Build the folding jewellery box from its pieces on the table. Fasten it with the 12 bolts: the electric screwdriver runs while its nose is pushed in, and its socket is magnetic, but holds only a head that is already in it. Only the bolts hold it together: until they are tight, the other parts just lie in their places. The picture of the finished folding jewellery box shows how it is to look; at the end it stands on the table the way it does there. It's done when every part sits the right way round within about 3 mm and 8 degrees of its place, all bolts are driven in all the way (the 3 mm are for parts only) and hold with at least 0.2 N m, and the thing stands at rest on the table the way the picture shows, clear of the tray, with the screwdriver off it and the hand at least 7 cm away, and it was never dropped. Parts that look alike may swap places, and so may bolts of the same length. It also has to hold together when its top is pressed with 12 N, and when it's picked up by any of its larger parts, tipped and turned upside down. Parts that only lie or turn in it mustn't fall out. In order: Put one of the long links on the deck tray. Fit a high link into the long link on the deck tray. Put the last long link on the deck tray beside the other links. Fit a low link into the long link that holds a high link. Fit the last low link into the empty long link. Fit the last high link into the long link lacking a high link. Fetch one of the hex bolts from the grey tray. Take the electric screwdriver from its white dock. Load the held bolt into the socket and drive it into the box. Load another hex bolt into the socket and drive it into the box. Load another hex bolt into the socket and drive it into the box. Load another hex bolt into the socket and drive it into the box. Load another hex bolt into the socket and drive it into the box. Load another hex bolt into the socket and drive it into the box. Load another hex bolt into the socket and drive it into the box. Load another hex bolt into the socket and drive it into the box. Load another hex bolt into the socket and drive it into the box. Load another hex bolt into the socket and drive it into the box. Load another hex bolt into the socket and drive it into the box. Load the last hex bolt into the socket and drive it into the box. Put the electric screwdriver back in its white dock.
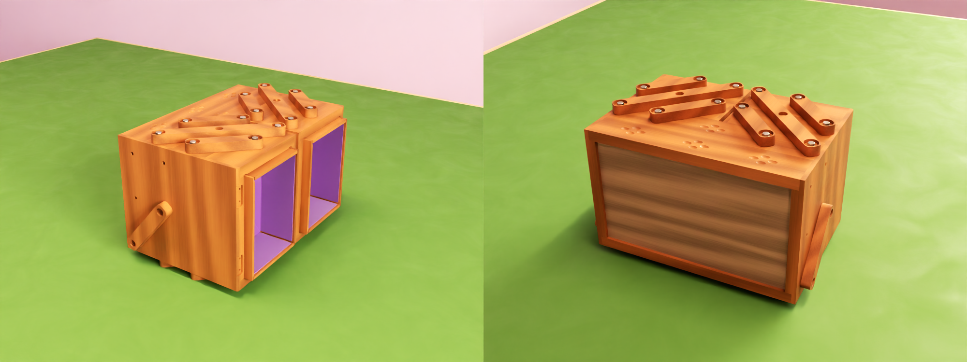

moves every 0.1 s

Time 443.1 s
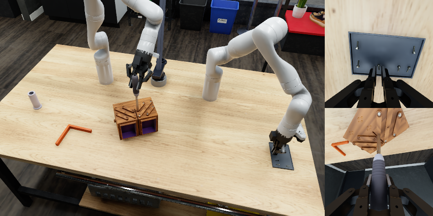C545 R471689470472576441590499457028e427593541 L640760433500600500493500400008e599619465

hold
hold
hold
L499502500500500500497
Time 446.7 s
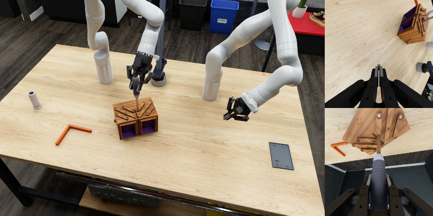C545 R472691470472575440590499457028e429594539 L573715448442581512446451569002e620604503

L467499508489519521500
L467499508488517522500
L468499507488516523500
L468499507487514523500
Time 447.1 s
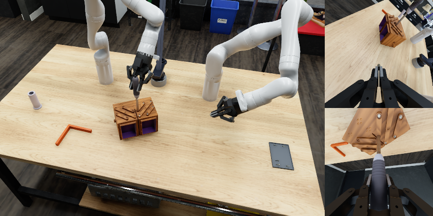C545 R472691470472575440590499457028e429594539 L558714452423561517483455587002e636616499

L467499507486513524500
L468499507485512524500
L468498507484510524500
L467498507484508525500
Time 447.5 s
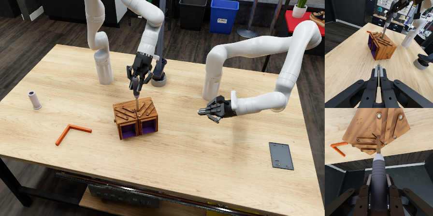C545 R472691470472575440590499457028e429594539 L544713455409536520512477597002e653638494

L465499509485507524500
L462502509487505519500
L460504509490503514500
L468504507495501508500
